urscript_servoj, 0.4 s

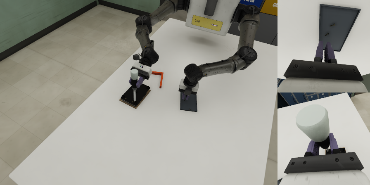R joints 81 20 -80 60 26 -47 62, 827 -151 184, 91 -2 -41, -1 -100 1, 31. L joints 78 13 -77 58 75 -90 58, 668 87 61, 2 -3 -100, -26 96 -4, 9. Torso joints 202. Base. Camera 1404 203 865, -58 -33 -74, -50 87 0
servoj([1.4196, 0.3479, -1.4049, 1.0553, 0.4466, -0.8251, 1.0875]) # right
rq_move(171) # right
servoj([1.3560, 0.2328, -1.3360, 1.0072, 1.3047, -1.5751, 1.0072]) # left
rq_move(231) # left
set_torso([0.202])
set_base([0.000, 0.000, 0.0000])

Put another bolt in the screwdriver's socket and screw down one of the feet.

rq_move(254) # right
servoj([1.3268, 0.2132, -1.3646, 0.9806, 1.2566, -1.5398, 0.9716]) # left
rq_move(229) # left
set_base([0.000, 0.000, -0.0001])
